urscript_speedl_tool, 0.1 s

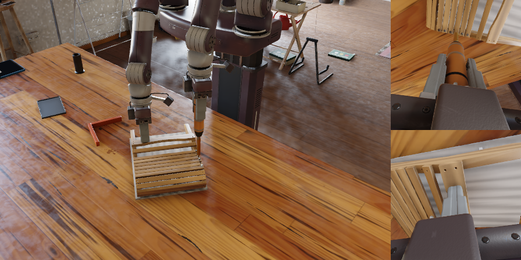R -164 732 982, 3 99 -15, -19 15 97, 0. L 13 585 915, -1 100 0, -20 0 98, 30. Base. Camera 825, 0 58 81, 100 0 0

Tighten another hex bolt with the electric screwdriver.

speedl(in_tool([0.000, 0.000, 0.000, 0.00, 0.00, 0.00]), a=5) # right
rq_move(254) # right
speedl(in_tool([0.000, 0.000, 0.000, 0.00, 0.00, 0.00]), a=5) # left
rq_move(202) # left
set_base([0.000, 0.000, 0.00])
